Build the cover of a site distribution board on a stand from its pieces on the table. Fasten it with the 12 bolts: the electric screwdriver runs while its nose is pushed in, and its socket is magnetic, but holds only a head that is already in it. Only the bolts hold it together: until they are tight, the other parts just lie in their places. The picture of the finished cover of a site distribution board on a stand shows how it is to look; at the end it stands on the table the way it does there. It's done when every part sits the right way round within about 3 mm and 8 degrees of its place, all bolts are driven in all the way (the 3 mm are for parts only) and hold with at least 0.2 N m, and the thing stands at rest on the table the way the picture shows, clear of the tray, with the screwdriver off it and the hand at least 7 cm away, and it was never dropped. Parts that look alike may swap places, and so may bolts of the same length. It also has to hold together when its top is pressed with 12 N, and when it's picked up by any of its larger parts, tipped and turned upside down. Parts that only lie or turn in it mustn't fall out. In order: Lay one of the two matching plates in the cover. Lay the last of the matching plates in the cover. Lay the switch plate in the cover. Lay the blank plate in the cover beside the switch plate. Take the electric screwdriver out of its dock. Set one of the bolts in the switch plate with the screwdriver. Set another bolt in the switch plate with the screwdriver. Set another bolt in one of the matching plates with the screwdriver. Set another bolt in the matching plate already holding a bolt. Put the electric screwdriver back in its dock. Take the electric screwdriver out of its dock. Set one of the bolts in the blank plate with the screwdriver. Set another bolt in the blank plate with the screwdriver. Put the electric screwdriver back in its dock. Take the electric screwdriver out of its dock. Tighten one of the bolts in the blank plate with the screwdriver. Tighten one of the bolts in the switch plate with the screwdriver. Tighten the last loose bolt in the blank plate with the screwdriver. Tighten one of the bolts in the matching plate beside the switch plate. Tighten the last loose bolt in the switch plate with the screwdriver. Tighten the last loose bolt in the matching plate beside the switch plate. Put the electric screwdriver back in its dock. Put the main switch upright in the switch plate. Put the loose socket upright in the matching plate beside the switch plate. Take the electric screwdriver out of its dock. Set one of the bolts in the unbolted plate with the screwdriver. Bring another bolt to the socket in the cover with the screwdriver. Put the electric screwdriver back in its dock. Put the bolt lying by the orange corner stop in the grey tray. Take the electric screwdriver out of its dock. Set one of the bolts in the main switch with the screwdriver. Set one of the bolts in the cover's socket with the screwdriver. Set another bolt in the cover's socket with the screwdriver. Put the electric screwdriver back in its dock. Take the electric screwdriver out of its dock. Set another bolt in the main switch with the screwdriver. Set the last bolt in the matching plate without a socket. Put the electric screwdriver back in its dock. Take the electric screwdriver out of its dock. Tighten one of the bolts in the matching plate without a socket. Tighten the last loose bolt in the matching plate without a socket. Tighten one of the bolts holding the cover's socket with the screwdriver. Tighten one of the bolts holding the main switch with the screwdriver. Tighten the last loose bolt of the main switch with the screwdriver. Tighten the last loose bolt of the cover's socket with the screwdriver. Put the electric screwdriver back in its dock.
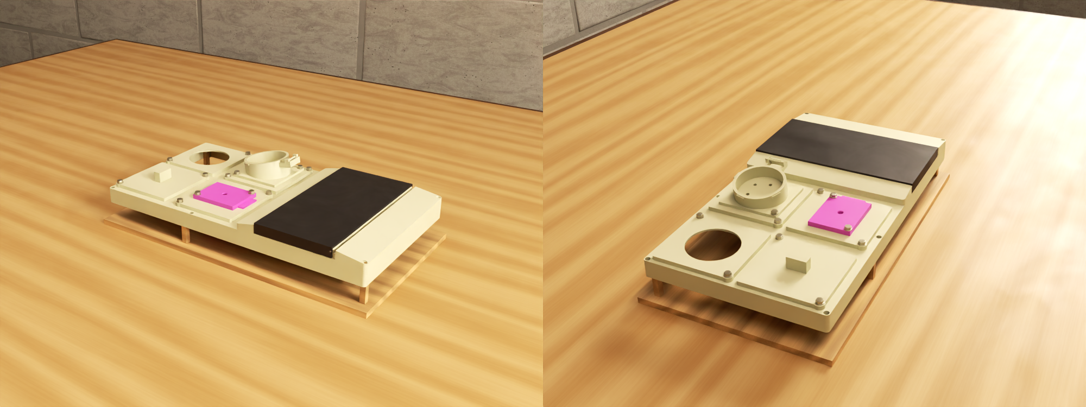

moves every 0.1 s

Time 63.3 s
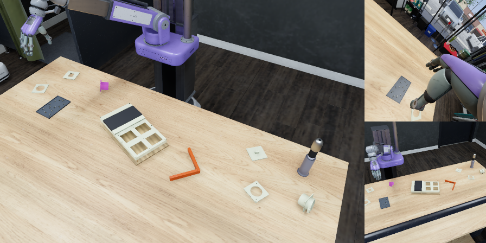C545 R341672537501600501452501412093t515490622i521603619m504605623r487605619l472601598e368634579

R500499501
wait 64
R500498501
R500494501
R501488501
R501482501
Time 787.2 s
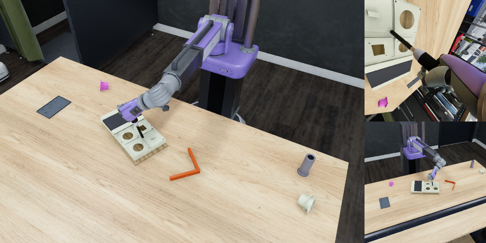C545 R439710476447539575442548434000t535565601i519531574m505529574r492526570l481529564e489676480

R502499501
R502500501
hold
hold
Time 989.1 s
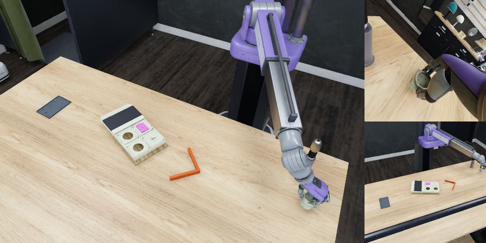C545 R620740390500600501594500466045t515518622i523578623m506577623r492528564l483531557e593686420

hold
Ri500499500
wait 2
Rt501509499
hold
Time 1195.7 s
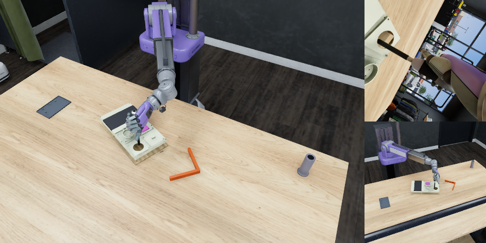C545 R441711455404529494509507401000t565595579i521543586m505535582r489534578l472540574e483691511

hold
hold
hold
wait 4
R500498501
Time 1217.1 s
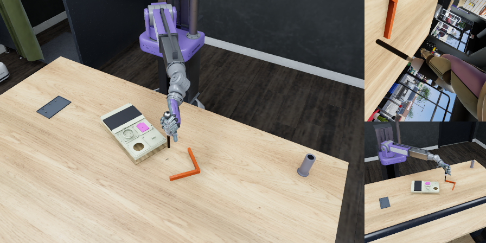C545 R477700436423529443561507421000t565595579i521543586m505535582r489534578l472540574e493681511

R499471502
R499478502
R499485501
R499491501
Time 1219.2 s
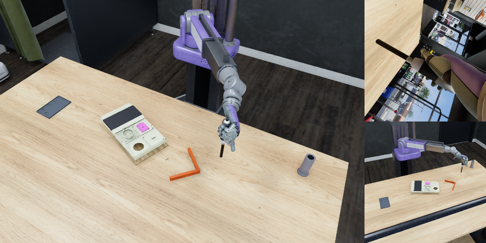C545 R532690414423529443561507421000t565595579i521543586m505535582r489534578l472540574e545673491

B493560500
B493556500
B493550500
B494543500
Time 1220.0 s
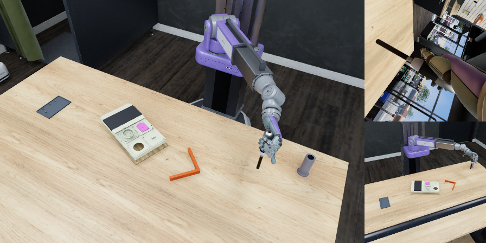C545 R562690402423529443561507421000t565595579i521543586m505535582r489534578l472540574e578673477

hold
hold
hold
hold
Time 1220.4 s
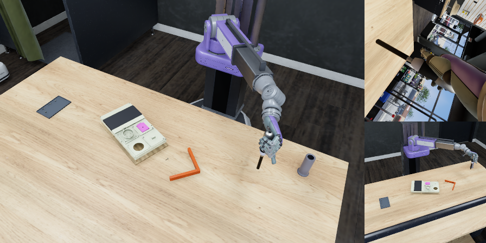C545 R562690402423529443561507421000t565595579i521543586m505535582r489534578l472540574e579673477

hold
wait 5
R500497501
R500495502
R503492502
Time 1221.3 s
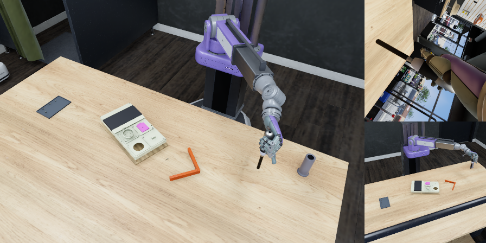C545 R562690402423529443561507421000t565595579i521543586m505535582r489534578l472540574e579673477

R507490503
R515489504500499500500
R523489506500498500500
R532491508500497499500
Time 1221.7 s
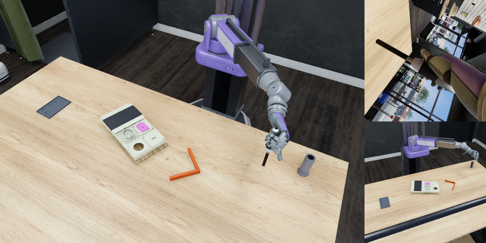C545 R568686403424529442562507422000t565595579i521543586m505535582r489534578l472540574e584670478

R537493509500496499500
R542495511500495500500
R543498512500496500500
R543499512501496499500
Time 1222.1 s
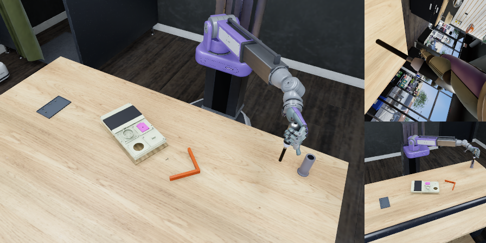C545 R586685407427528438566506425000t565595579i521543586m505535582r489534578l472540574e596669482

R542499513501495499500
R541499514500495500500
R542501515500495500500
R542503515500495499500
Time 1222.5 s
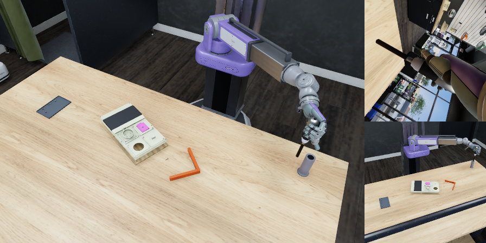C545 R604686412432529433571507430000t565595579i521543586m505535582r489534578l472540574e609669488

R541505516500495499500
R538507516500496500500
R534509514500497500500
R529509511501497499500
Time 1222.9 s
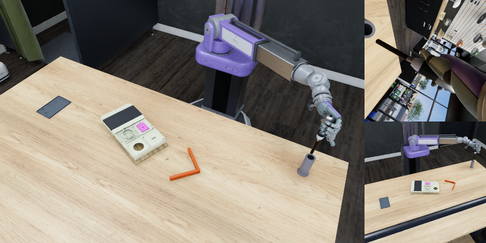C545 R621689418436528429575506435000t565595579i521543586m505535582r489534578l472540574e620672494

R522509509
R513506506
R506503504
R501501502
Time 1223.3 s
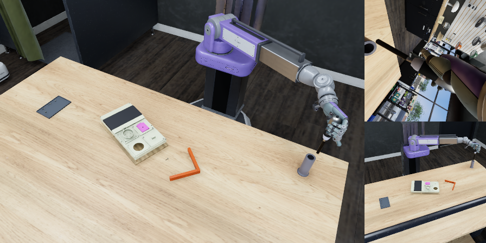C545 R628693420437529428576506436000t565595579i521543586m505535582r489534578l472540574e625675496

hold
hold
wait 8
R499498501
R494499499
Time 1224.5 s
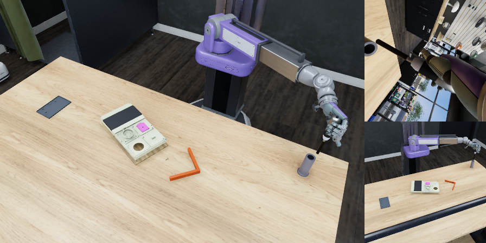C545 R628693420437529428576506436000t565595579i521543586m505535582r489534578l472540574e625675496

R488500497
R484505496
R486510496499500499500
R491516498
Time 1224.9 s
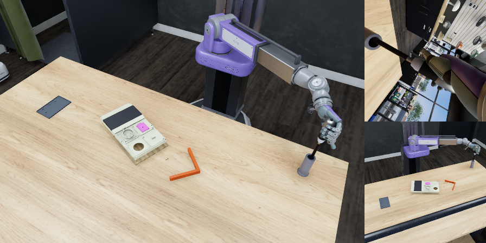C545 R623695419437529428576506436000t565595579i521543586m505535582r489534578l472540574e621678494

R496521500
R500525501
R501528501
R501528502
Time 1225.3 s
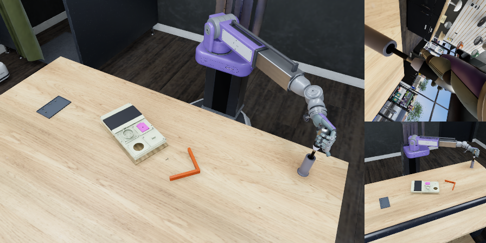C545 R622706418437528428576505436000t565595579i521543586m505535582r489534578l472540574e620687494

R501527502501500500500
R500520502
R499512501
R498505501
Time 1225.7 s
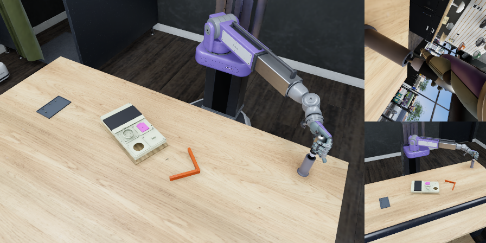C545 R622716419437529428576506436000t565595579i521543586m505535582r489534578l472540574e620695494

hold
hold
hold
hold
R500500501
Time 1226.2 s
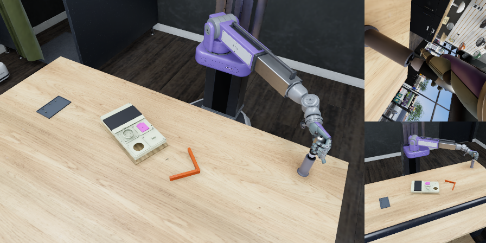C545 R622716419437529428576506436000t565595579i521543586m505535582r489534578l472540574e620696494

R500502500
R499503500
R499503500
R499503501
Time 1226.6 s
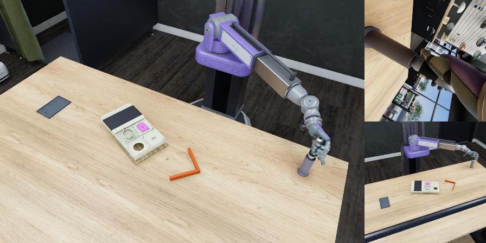C545 R622718418437529428576506436000t565595579i521543586m505535582r489534578l472540574e620697494

R499502501
R499502501
R499502501
R500503501
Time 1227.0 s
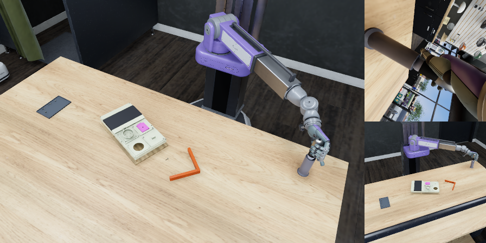C545 R622720418437529428576506436000t565595579i521543586m505535582r489534578l472540574e620699494

R500503501
R500503501
R499503501
R499498501
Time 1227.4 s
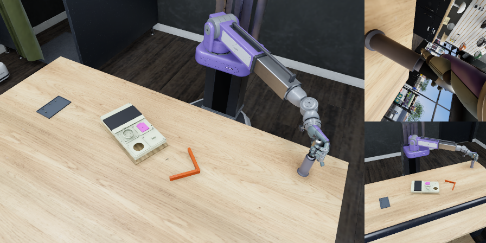C545 R622721418437529428576506436000t565596579i521543586m505535582r489534578l472540574e620699494

hold
Ri500498495
hold
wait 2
R499499501i500499497m500500496r500500497l500500499
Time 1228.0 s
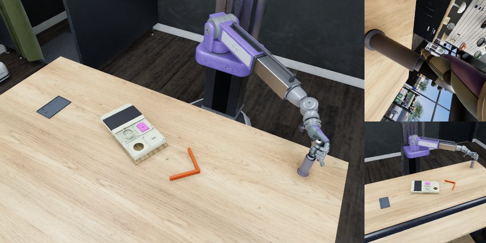C545 R622721418437529428576506435000t565595579i521543586m505535582r489534578l472540574e620699494

Ri500508508m500507511r500510513l500506509
Ri501530521m500534529r499531527l498524520
Ri501537521m500552531r497548529l497530520
Ri502530513m500545520l496525511
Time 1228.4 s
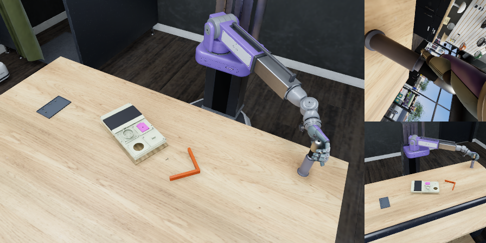C545 R622721419437529428576506435000t564595580i521568606m505565610r488563605l471561593e620699494

R499499500i502515504l497513503
R499499500499500500500i501510501m500511501r500509501l498508501
hold
hold
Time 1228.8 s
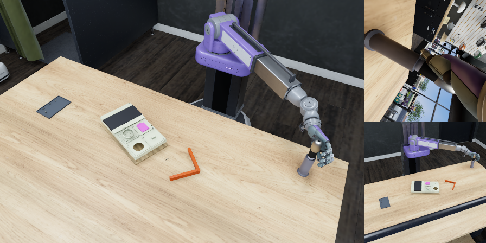C545 R622721419437529428576505435000t564595580i523587610m505592616r487586610l467576596e620700494

hold
Ri500501500
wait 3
R501499502
R503498504
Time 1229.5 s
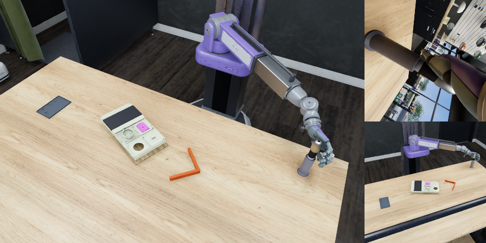C545 R622721419437529428576505435000t564595580i523589610m505593616r487586610l467577597e620700495

R507497509
R511496513
R515495519
R518495523
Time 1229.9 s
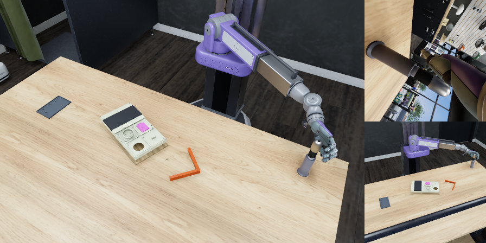C545 R628719425437528428576505436000t564595580i523589610m505593616r487586610l467577597e624699499

R521494526
R522494527
R522494527
R521494525
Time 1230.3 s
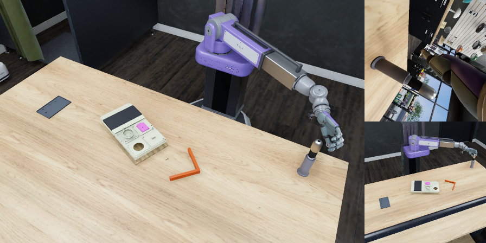C545 R637717436437528428576505436000t564595580i523589610m505593616r487586610l467577597e632697509

R517494521
R513495516
R509497511
R505498507
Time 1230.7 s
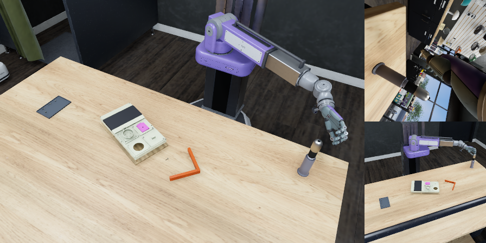C545 R643716442437528428576505435000t564595580i523589610m505593616r487586610l467577597e637696515

R503498504
hold
hold
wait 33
R499498500
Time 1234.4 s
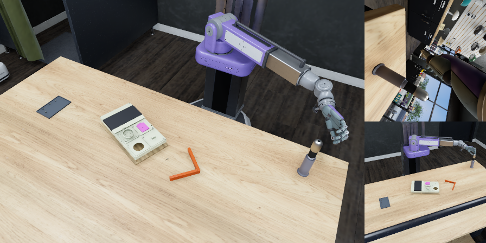C545 R643716443437528428576506435000t564595580i523589610m505593616r487586610l467577597e638695516

R499493500
R499486501
R499480501
R499475500e501475499
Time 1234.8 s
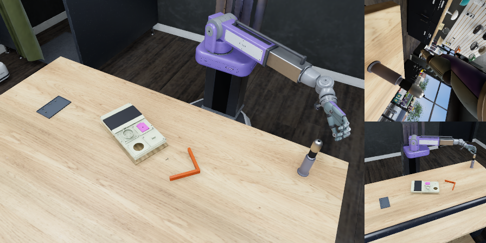C545 R643710443437529428576506435000t564595580i523589610m505593616r487586610l467577597e637691516

R499470500e501469499
R499467501e501465499
R500466501e501463500
R500465500e502461499
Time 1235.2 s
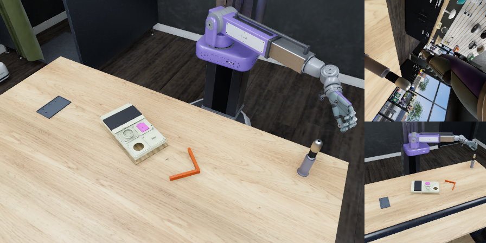C545 R643696443437529428576506436000t564595580i523589610m505593616r487586610l467577597e637678516

R499464500e501460499
R498466501e501461500
R499468501e501463500
R500471500e501466499
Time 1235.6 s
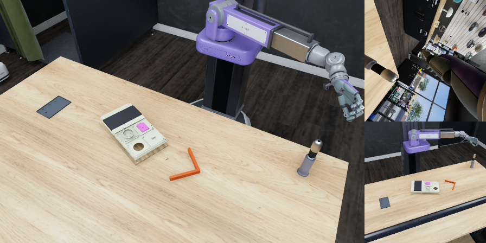C545 R643681443437529428576506436000t564595580i523589610m505593616r487586610l467577597e637664516

R499476500e501470499
R499482501e501476500
R499488501e501481500
R499494501e501488500
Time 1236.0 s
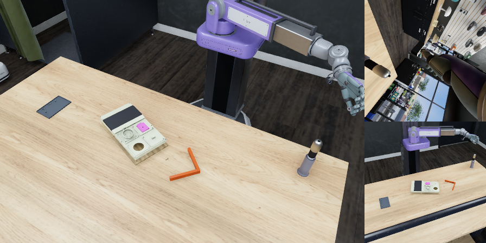C545 R643674443437529428576506435000t564595580i523589610m505593616r487586610l467577597e637656516

Re501493499
hold
hold
hold
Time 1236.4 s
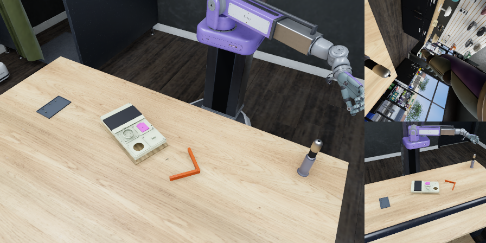C545 R643675443437529428576506435000t564595580i523589610m505593616r487586610l467577597e637655516

hold
B503499500
B513496500
B527491500
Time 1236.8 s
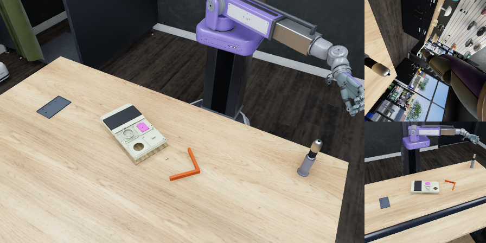C545 R641674441437528428576506435000t564595580i523589610m505593616r487586610l467577597e636655515

B539487500
R497500498 B545485500
B544485500
B534488500
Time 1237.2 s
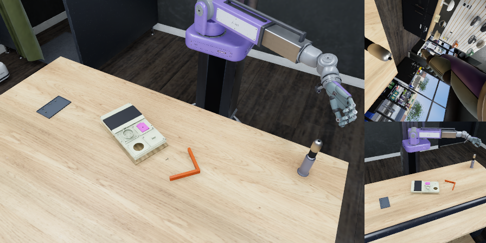C545 R626675427437529428576505435000t564595580i523589610m505593616r487586610l467577597e622655502

B521493500
hold
hold
hold
